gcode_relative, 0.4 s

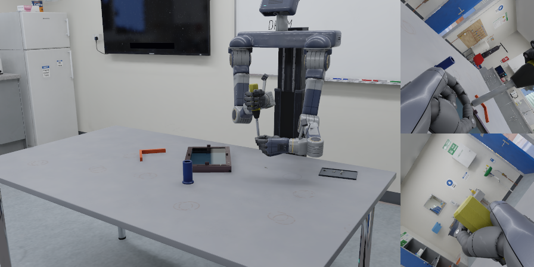R 549 163 338, 63 76 14, 76 -65 7, 0, tips 36 63 103, 20 35 71, 6 34 71, -8 29 68, -21 28 67. L 507 129 156, -23 -97 6, -97 23 5, 0, tips 18 -40 106, 19 -52 108, 7 -45 63, -10 -43 56, -22 -42 51. Base. Camera 1998 937 602, -78 -58 -24, -59 81 -2

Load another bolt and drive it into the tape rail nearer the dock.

T1 M100 (ring) -0.5 -0.9 0.0
T2 G91 G1 X-1.4 Y-2.5 Z5.6 A-0.3 B-0.1 C0.0 S0.4
